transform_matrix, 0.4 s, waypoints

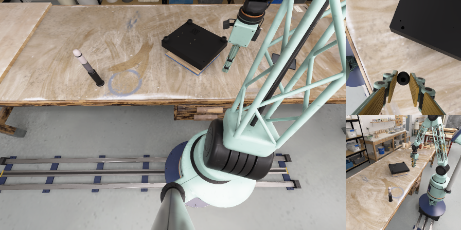R 396 -318 111, -1 -2 -100, 60 -80 2, 33. Base. Head -26 65. Camera 35 183 653, 38 -19 -91, -44 -90 0
matrix: 0.797 0.604 -0.006 0.396 0.604 -0.796 -0.024 -0.318 -0.019 0.016 -1.000 0.111; gripper: 0.033
base: 0.000 0.000 0.000
head: -0.454 1.135

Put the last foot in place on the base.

matrix: 0.335 0.942 0.005 0.441 0.942 -0.335 -0.003 -0.268 -0.001 0.006 -1.000 0.131; gripper: 0.030
